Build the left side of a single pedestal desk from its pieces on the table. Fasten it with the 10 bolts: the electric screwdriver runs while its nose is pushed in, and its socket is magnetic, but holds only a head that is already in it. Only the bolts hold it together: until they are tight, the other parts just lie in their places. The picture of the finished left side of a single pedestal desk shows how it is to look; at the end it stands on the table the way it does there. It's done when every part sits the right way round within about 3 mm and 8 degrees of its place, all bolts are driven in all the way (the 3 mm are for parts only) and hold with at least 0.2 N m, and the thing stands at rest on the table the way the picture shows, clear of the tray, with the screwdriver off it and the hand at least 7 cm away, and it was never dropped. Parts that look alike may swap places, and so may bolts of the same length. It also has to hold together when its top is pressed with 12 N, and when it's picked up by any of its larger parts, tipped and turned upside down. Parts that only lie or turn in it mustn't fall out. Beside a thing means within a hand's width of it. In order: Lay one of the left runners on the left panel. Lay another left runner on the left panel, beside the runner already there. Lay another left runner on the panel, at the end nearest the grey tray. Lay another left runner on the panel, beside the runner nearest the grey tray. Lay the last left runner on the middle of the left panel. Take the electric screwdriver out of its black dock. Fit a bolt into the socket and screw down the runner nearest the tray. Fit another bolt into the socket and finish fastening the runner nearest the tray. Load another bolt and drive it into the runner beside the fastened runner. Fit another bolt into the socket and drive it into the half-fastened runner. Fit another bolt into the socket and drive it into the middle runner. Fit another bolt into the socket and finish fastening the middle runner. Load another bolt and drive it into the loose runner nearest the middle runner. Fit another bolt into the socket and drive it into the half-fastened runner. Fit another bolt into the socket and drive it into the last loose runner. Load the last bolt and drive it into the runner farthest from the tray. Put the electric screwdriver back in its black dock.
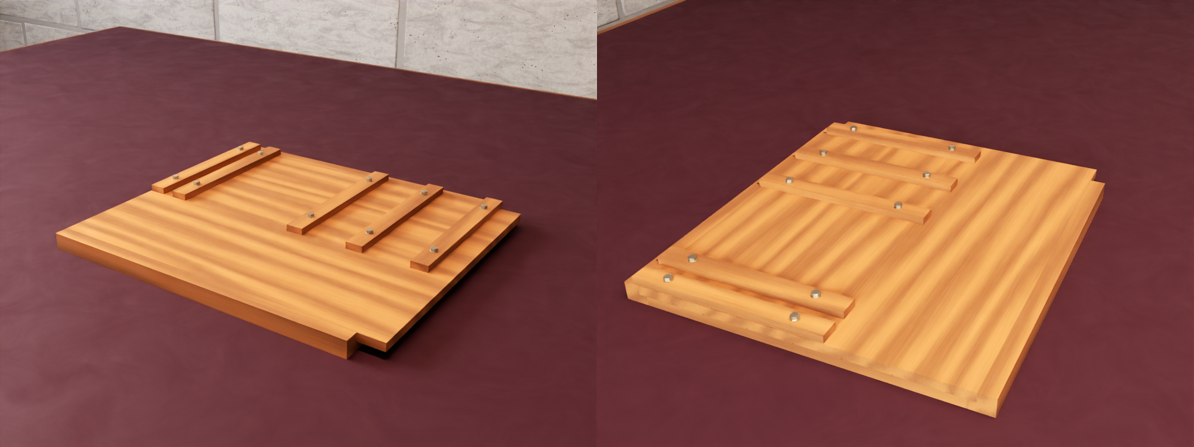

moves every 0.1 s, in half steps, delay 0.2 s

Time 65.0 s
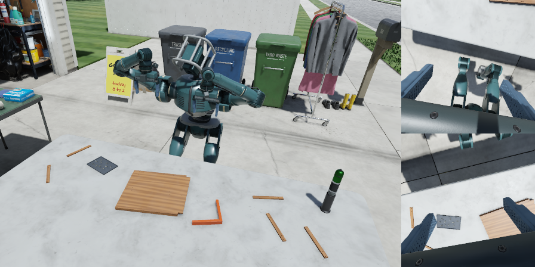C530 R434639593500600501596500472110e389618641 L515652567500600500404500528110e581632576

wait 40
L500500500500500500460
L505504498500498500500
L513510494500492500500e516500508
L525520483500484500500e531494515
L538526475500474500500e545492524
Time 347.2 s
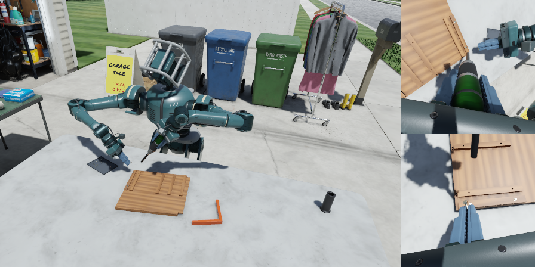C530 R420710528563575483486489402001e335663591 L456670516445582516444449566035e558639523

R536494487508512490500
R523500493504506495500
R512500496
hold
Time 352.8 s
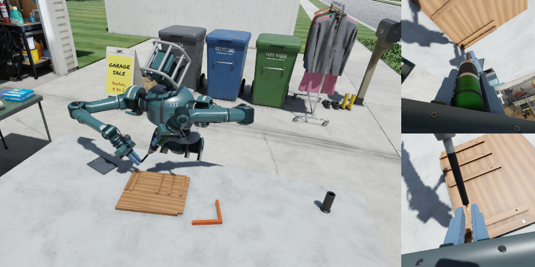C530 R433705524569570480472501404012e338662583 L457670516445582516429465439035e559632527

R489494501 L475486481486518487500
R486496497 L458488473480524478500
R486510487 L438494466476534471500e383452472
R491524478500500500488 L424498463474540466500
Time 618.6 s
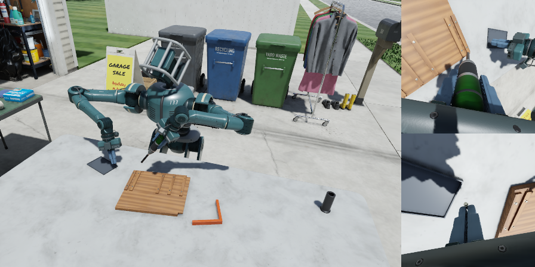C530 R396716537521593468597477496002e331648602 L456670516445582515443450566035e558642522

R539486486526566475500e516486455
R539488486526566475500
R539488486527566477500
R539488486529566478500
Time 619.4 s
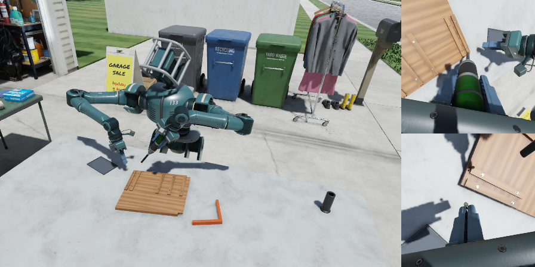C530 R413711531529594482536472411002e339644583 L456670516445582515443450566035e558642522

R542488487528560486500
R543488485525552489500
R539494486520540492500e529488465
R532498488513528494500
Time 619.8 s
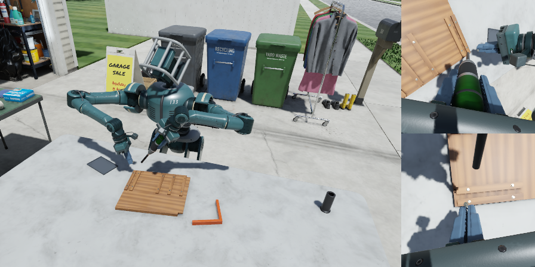C530 R422708528533594488490491401002e344642574 L456670516445582515443450566035e558642522

R524500491508516496500
R516500495
R509502499
L500498500
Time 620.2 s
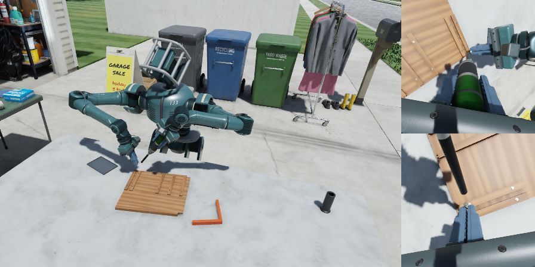C530 R429707525534594490472500404002e348641570 L456670516445582515443450565035e558642522

hold
R500500500
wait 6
R500500500500502500500
R503498499
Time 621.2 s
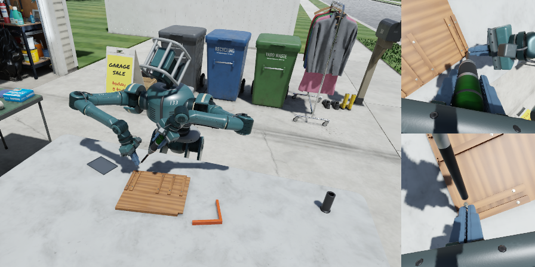C530 R430708525534593490472500404002e349641569 L456670516445582515443450566035e558642522

R508494496
R508492496
R507490498
R506490500
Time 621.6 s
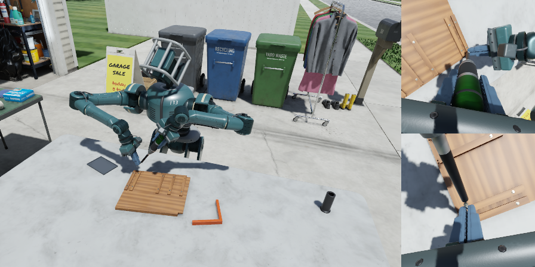C530 R431707525534593490472500404002e350640569 L456670516445582515443450566035e558642522

R504492499
R503496499
R503496497 L500498500502498501500
R503494497 L500498500506492500500
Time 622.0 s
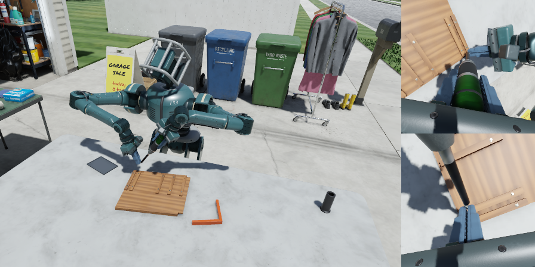C530 R431705525534594490472500404002e350640568 L456670516445582515443450566035e558642522

R504494499 L499498502513482498500
R503494499 L497500501525462494500
L497502501537446490500
R503496499 L499502502542438489500e502484505
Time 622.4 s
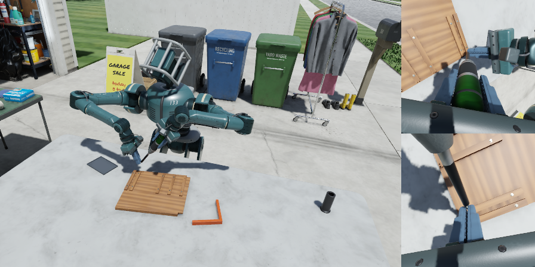C530 R432705524534594490472500404002e351639568 L456670516445582515433446551035e558642522

L499502502542438489500
L499502502542438489500
L500500500542438489500
L500500500542436489500
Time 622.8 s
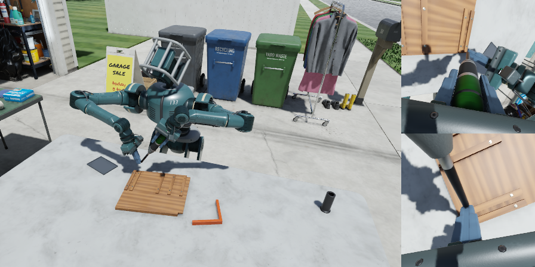C530 R432705524534594490472500404000e351639568 L457670516445582516417445500035e559639523

L500500500539440490500e504484508
L500500500535446491500
R502498501 L500500500528456493500
L500500500516474495500
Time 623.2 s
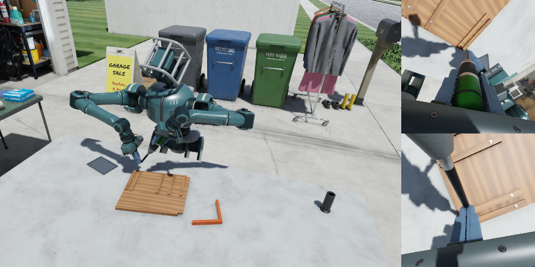C530 R432705524534594490472500404000e351639568 L457671517445582516424459450034e559636524

hold
hold
L500498500
hold
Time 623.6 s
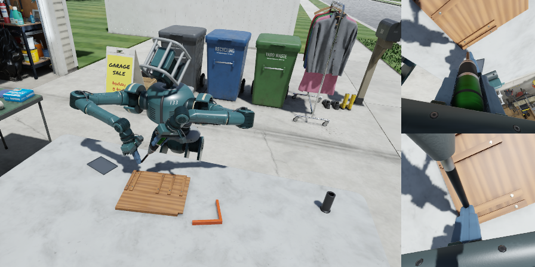C530 R432705524534594490472500404000e351639568 L457671517445582516429465438035e559636524

R500500500500500500514
R500500500500500500512
hold
hold
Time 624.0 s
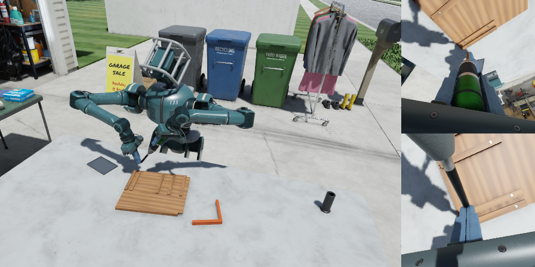C530 R432705524534593490472500404008e351639568 L457671517445582515430465438035e559635525

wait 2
R499498502
R495498502
R493498502
R490502503
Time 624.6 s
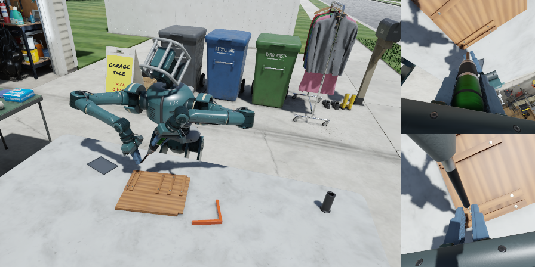C530 R432704524534593490472500404012e350639568 L457671517445582515430465439035e559635525

R488504504
R488508504
R492508504
R495506502
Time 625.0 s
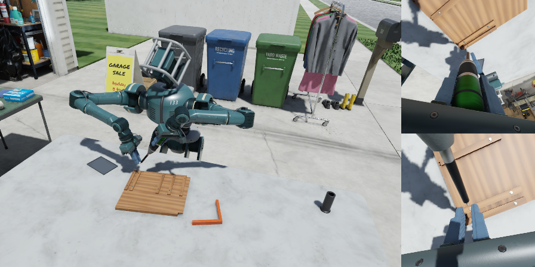C530 R430705525534593490471500404012e349640570 L457671517445582515430465439035e559636525

hold
R500502500
hold
hold
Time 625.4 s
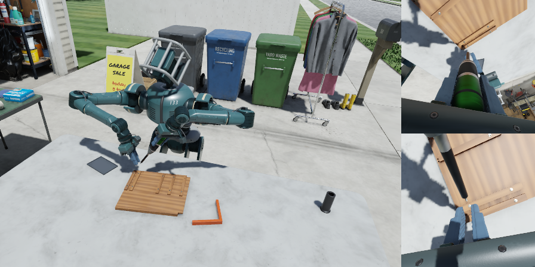C530 R429706525534593490472500404012e348640570 L457671517445582515430465439035e559636525

hold
hold
hold
hold
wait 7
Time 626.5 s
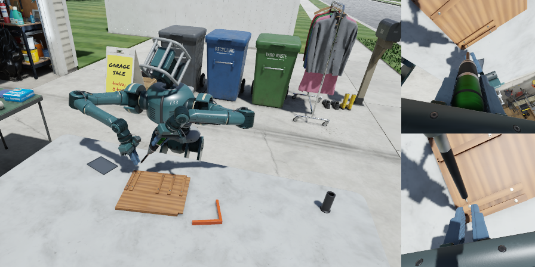C530 R429706525534593490472500404012e348640570 L457671517445582515430465439035e559635525

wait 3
L503494499
L507490498
R499496502 L516486497496504499500
R497492501 L524486498493508496500
R499488502499500497500 L538486500487514487500
